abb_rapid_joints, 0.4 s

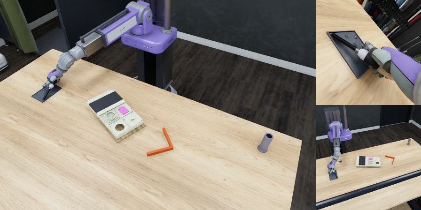R joints 11 84 118 -34 -66 69, 690 -212 -4, 2 1 -100, 34 -94 0, 0, tips 64 97 78, 21 46 88, 5 37 83, -11 35 79, -28 40 74. Torso joints 520. Base. Camera 1425 892 1021, -62 -33 -71, -48 88 1
MoveAbsJ [11.0,83.8,117.7,-34.1,-65.6,68.5], vmax, fine, tool0;
g_MoveTo 0.0;
Set_thumb [63.8,97.0,78.1];
Set_index [21.5,45.7,87.7];
Set_middle [5.3,36.8,82.5];
Set_ring [-10.9,35.1,78.9];
Set_little [-28.1,40.1,74.3];
Set_torso [520.0];
Set_base [0.0,0.0,0.0];

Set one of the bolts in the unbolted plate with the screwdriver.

MoveAbsJ [10.9,85.7,126.9,-34.2,-70.6,64.4], vmax, fine, tool0;
Set_thumb [64.4,94.7,80.8];
Set_index [21.5,44.7,84.6];
Set_middle [5.3,36.0,77.7];
Set_ring [-10.9,34.3,74.9];
Set_little [-28.1,39.5,72.6];
